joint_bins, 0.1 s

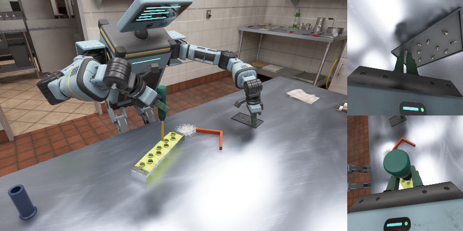R joints 118 45 -68 79 119 -81 -52, 595 -183 263, 1 70 -71, 100 -2 0, 29. L joints 110 44 -90 73 73 -79 81, 636 372 17, 13 16 -98, -76 65 1, 8. Torso joints 349. Base. Camera 1145 -542 601, -70 52 -49, 60 80 0

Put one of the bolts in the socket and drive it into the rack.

128 128 128 128 128 128 128 0 128 128 128 128 128 128 128 21 128 128 128 128
